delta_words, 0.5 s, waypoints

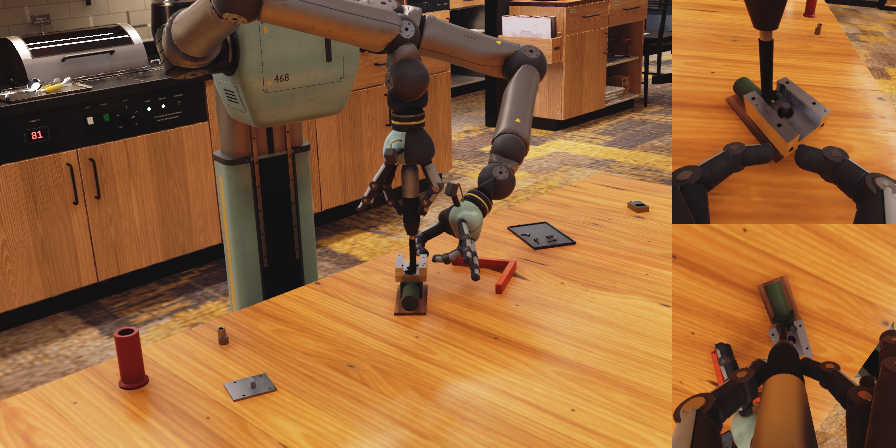R 108 478 1497, -1 100 -1, -93 0 37, 24, tips 0 -22 144, 23 87 141, 0 20 146, -23 78 145. L 142 605 1554, -67 47 -58, -65 0 76, 16, tips 0 18 129, 23 -102 129, 0 -16 131, -23 -103 129. Base. Camera 660, -2 32 95, 100 6 0

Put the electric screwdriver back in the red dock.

R left 2 down 11 away 1 tipleft 1 close 15t500527486i500500500m500458476r500500500 L right 0 close 1t500501500i500500500m500500500 B500500500
